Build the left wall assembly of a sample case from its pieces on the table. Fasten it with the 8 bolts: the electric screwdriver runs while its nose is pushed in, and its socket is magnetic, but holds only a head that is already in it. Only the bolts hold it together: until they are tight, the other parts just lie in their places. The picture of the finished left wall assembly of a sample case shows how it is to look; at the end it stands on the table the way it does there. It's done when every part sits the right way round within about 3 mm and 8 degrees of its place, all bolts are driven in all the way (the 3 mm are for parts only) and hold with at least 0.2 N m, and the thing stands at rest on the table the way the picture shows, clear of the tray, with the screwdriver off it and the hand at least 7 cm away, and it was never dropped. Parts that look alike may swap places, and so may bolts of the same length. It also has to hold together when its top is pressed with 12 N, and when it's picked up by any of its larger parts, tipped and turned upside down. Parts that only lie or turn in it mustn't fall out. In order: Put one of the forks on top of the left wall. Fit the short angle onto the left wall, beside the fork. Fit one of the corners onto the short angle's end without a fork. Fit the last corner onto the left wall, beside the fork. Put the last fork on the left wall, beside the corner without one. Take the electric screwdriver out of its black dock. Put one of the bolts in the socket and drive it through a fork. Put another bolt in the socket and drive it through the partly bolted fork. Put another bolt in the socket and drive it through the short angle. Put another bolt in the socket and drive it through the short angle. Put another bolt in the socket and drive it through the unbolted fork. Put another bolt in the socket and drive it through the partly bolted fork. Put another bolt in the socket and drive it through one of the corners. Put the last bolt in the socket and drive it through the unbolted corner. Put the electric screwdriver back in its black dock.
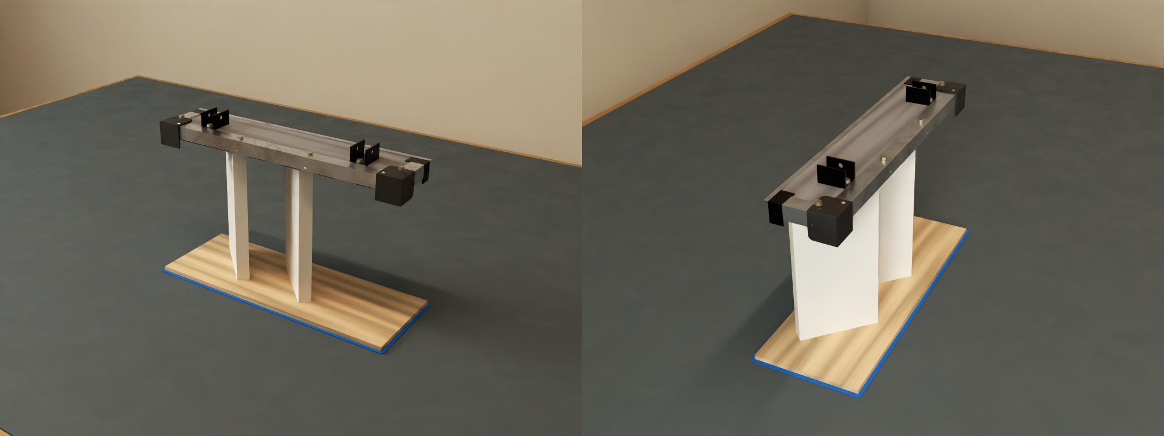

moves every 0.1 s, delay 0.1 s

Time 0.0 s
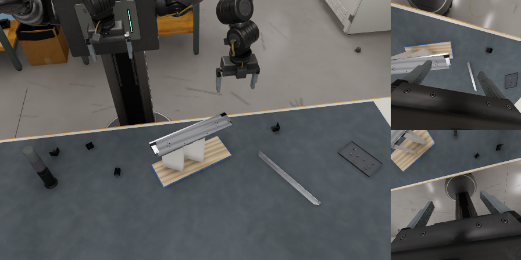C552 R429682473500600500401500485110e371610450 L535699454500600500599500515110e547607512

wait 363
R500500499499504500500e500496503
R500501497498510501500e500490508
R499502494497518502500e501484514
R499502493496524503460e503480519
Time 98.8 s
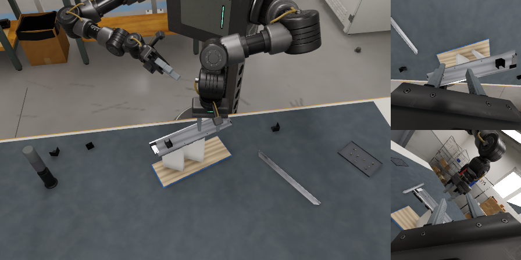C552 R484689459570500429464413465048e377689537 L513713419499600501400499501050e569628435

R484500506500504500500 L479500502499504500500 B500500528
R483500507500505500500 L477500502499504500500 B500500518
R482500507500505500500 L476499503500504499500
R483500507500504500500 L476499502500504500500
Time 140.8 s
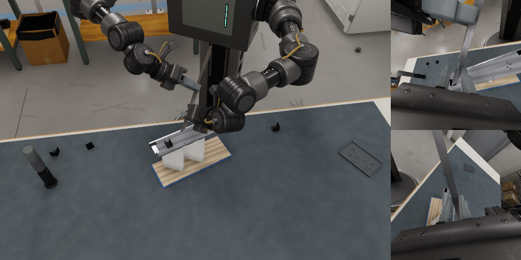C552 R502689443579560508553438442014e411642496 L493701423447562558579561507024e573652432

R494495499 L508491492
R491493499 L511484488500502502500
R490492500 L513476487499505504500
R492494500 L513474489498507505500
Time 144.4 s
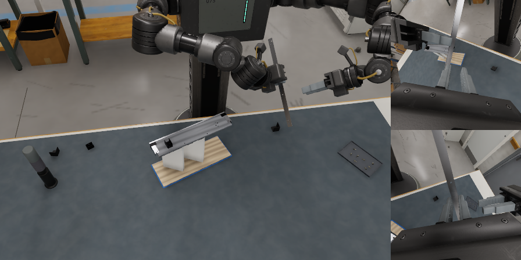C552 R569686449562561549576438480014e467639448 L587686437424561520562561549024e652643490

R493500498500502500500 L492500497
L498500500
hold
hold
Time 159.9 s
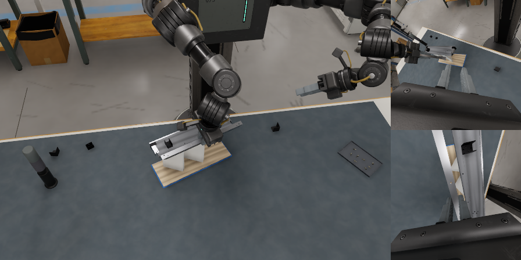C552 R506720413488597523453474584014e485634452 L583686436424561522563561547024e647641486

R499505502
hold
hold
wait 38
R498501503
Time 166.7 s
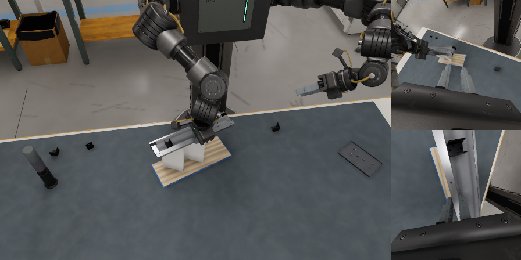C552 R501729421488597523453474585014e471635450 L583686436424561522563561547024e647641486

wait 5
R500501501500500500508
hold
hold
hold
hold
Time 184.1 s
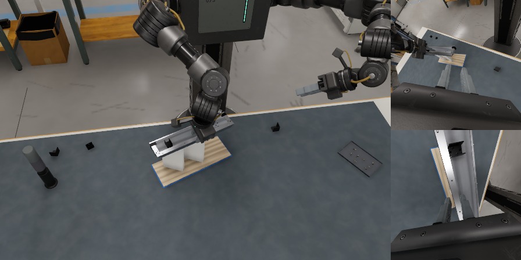C552 R501724420488597523454474585022e472633451 L583686436424561522563561547024e646641486

R489489502499515500500
R482494504499521499500
R477497506499527499500
R473497506499531499524
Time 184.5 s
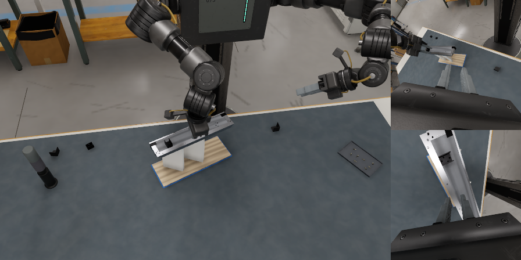C552 R497719420493597524472475593022e464630451 L584686436424561522563561547024e647641486

R472497507499534499500
R472496507499536499500
R471496507499536499500
R471496506499536499500
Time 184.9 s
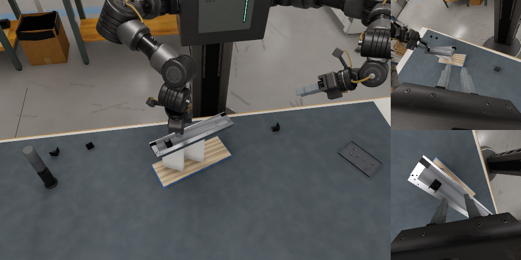C552 R486718423505597522517477596046e442632453 L583686436424561522563561547024e647641486

R471496506499536499500e449507518
R471497506500536499500
R472498506500536500500
R472500505501536501500e464502521
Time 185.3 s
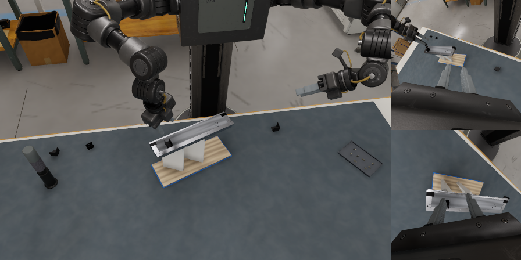C552 R474716425517597515561477576046e421636459 L583686436424561522563561547024e646641486

R472502505502536501500
R471504505504536502500e472504519
R469507505505536503500
R468509504506535503500
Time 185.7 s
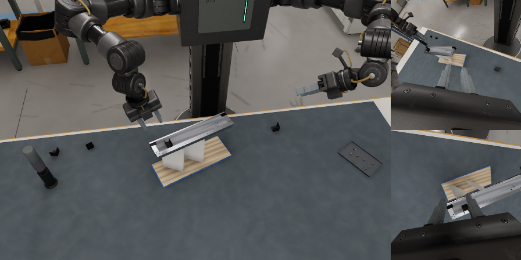C552 R463717427521597508591477535046e407638467 L583686436424561522563561547024e646641486

R469510503507535503500
R469511503508535504500
R469513504510535505500
R469515504511534504500e492505506
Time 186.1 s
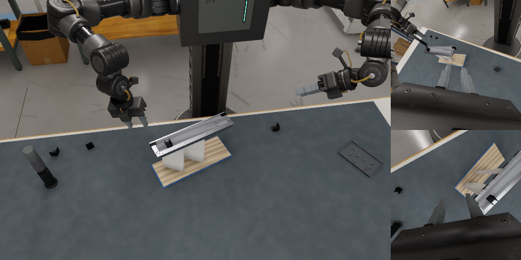C552 R449721428521598507597481484046e399642473 L583686436424561522563561547024e646641486

R469517504512534504500e495501504
R469518503513533504500
R470519503513533504500
R471520503513533504500
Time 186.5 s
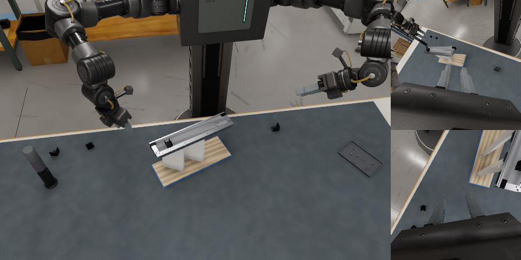C552 R437728430520597514578493438046e397645474 L583686436424561522563561547024e647641486

R470519503513534504500
R469518504512534504500
R467517503510534505500
R466516503509534505500e494510504
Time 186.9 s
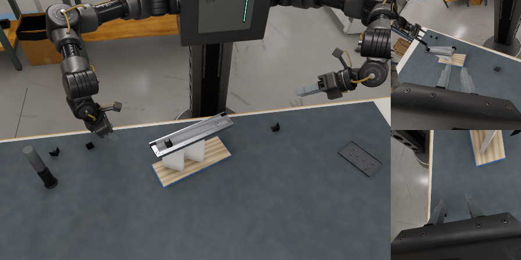C552 R424735431524595521541510409046e395651474 L583686436424561522563561547024e647641486

R465515502508535505500
R464513502507534506500
R462512502506535507500
R461510501505535507500
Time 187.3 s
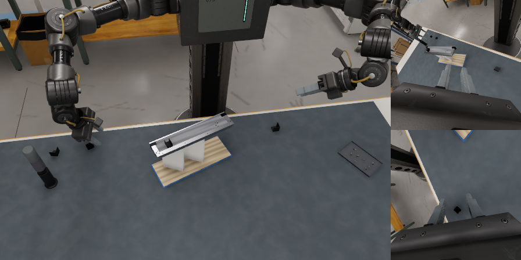C552 R410742432527594520492523403046e392656476 L583686436424561522563561547024e647641486

R461511502503534508500
R459511502502535509500
R457510501501535510500
R455509500501535510500
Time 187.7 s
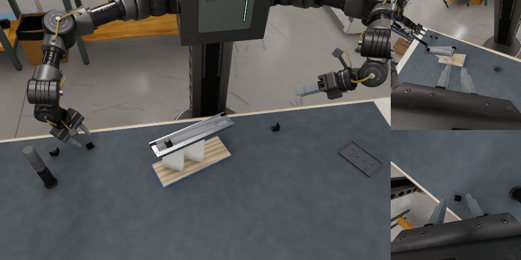C552 R394746432525596512444525421046e388660481 L583686436424561522563561547024e647641486

R455509500500534511500
R454508501500534511500
R455508501500533511500
R459507501500530510500
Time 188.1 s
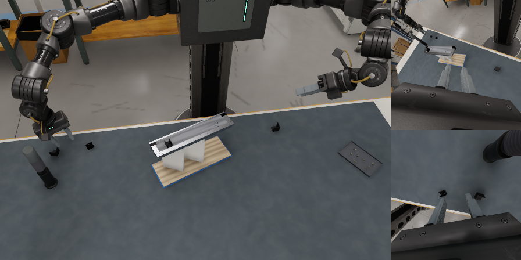C552 R375750432515599503410515458046e384663485 L583686436424561522563561547024e647641486

R464506501500527509500
R472507501500521507500
R480511501500515505500
R488515501500509504500
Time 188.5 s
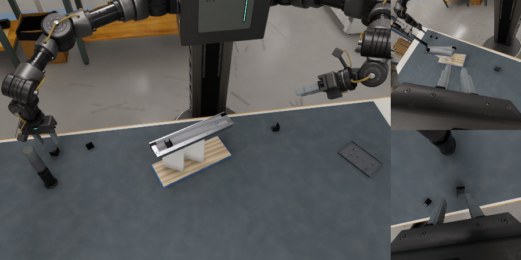C552 R360753433503600500400503495046e385666485 L583686436424561522563561547024e647641486

R494518501500504502500
R498516500
R500509500
hold
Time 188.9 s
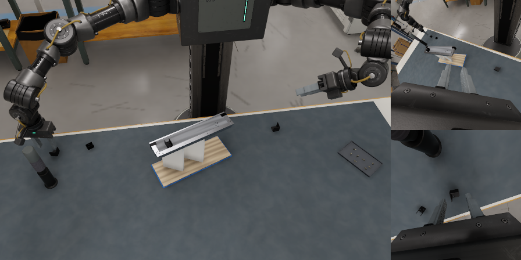C552 R357760433500600500400500503046e386670483 L583686436424561522563561547024e647641486

hold
hold
hold
hold
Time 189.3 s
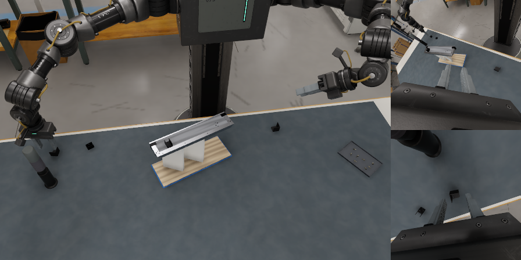C552 R357760433500600500400500503046e386670483 L583686436424561522563561547024e647641486

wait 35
R501501501
R502507502500501500500
R503514503
R503519503
R502521503
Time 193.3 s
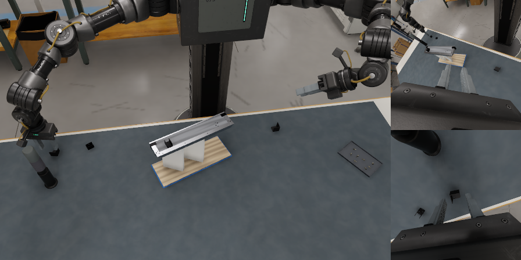C552 R357763434500600500400500504046e386671484 L583686436424561522563561547024e647641486

R501519501499501500500
R500514500
R500507500
hold
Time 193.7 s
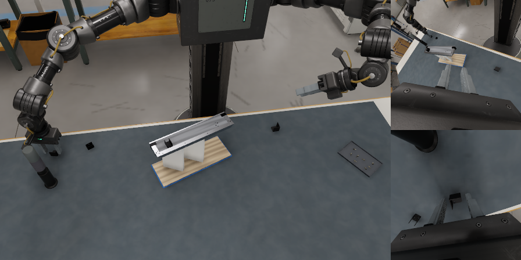C552 R358771434500600499400500505046e386675484 L583686436424561522563561547024e647641486

hold
R500499500500500500497
hold
R500500500500500500497
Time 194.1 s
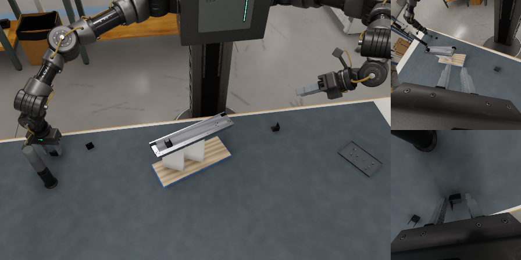C552 R358771434500600499400500505043e386676484 L583686436424561522563561547024e647641486

R500500500500500500497
hold
R501500500500500500497
hold
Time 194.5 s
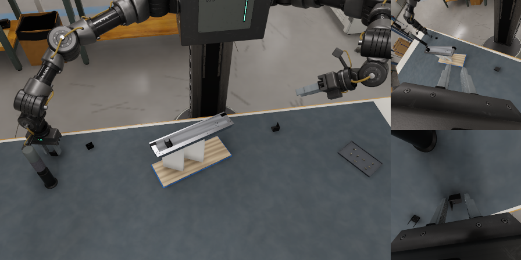C552 R358771434500600499400500505037e386676484 L583686436424561522563561547024e647641486

R500500500500500500497
hold
R500499500500500500497
hold
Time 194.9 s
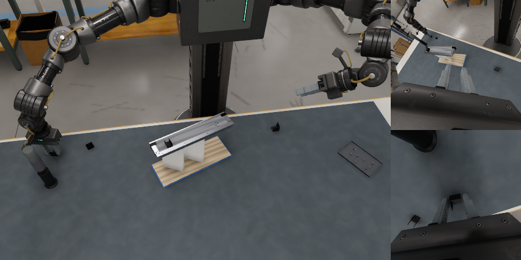C552 R358771434500600499400500505031e386676484 L583686436424561522563561547024e647641486

R500500500500500500497
hold
R500500500500500500497
hold
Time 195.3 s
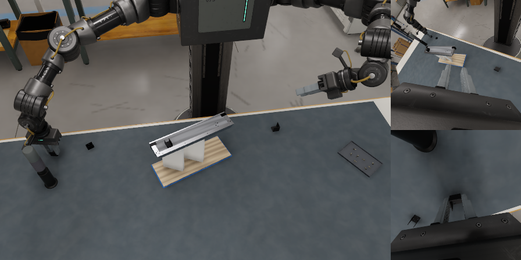C552 R358771434500600499400500505027e386676484 L583686436424561522563561547024e647641486

R500500501500500500497
hold
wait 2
R500500500500500500497
hold
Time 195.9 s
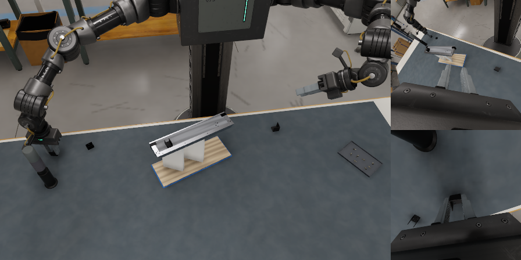C552 R358771434500600499400500505026e386676484 L583686436424561522563561547024e647641486

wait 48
R500494500 L499501500496501499500
R500485500500499500500 L497503499491503499522
R504477498500497501500 L494506498485505498500
R509473497501493501500 L492509496479507497500
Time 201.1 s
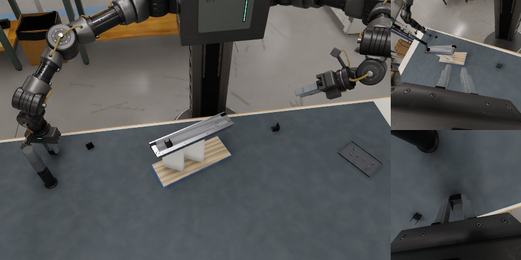C552 R358768434500600499400500504026e386674484 L582687436425564519565564540024e648642487

R518471494502486501500e497479502 L490510495474508496500
R527469492502479501500 L488511493470510496500e514507511
R534466491503474502500 L487511494468510495500
R538463487503471502500 L485508495466510496500
